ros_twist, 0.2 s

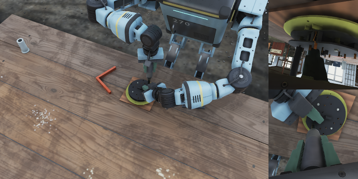R 447 -84 179, 1 0 -100, 48 -88 1, 31. L 472 -95 53, -41 -71 -56, 87 -50 0, 0. Base. Camera 1141 199 1068, -51 -27 -82, -44 90 -3

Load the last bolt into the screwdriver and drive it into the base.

right_twist: {linear: {x: 0.000, y: 0.000, z: -0.003}, angular: {x: 0.00, y: 0.00, z: 0.00}}
right_gripper: {position: 0.000}
left_twist: {linear: {x: 0.000, y: 0.000, z: 0.000}, angular: {x: 0.00, y: 0.00, z: 0.00}}
left_gripper: {position: 0.000}
cmd_vel: {linear: {x: 0.000, y: 0.000}, angular: {z: 0.00}}
